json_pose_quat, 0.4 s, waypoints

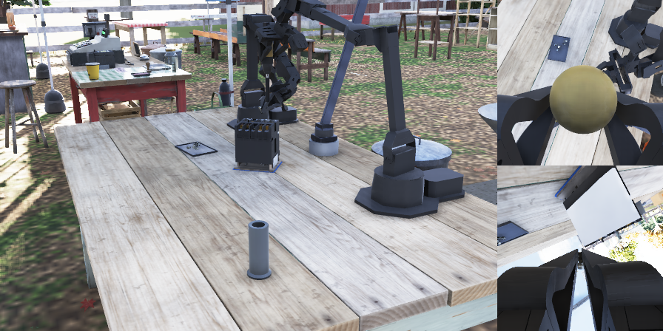R 186 -91 151, 81 46 -36, -32 86 39, 4. L 203 -18 330, 15 -51 -85, -96 -28 0, 35. Camera 897 1484 525, -36 -88 -31, -92 39 -2
{"right": {"position": [0.186, -0.091, 0.151], "rotation": [0.503, -0.035, 0.824, 0.260], "gripper": 0.004}, "left": {"position": [0.203, -0.018, 0.330], "rotation": [0.167, 0.770, -0.575, 0.221], "gripper": 0.035}}

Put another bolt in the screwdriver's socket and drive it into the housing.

{"right": {"position": [0.143, -0.065, 0.159], "rotation": [0.560, -0.271, 0.750, 0.225], "gripper": 0.000}, "left": {"position": [0.162, -0.040, 0.342], "rotation": [0.179, 0.742, -0.608, 0.218], "gripper": 0.025}}
